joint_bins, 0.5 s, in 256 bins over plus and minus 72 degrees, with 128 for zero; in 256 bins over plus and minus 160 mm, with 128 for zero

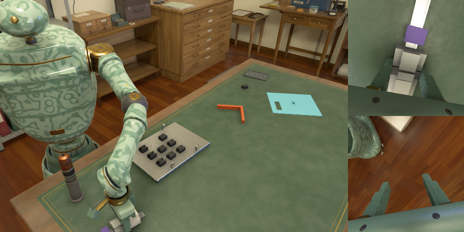R joints 120 59 -87 122 -117 124 -61, 428 -252 248, 0 0 -100, 99 -13 0, 60. L joints 90 20 -86 47 -129 98 -73, 662 213 20, 0 0 -100, -95 -32 0, 47. Torso joints 227. Base. Camera 1195 226 775, -79 24 -57, 29 96 -1

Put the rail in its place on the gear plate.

128 128 128 128 128 128 129 140 138 136 126 143 128 139 134 84 128 128 128 128
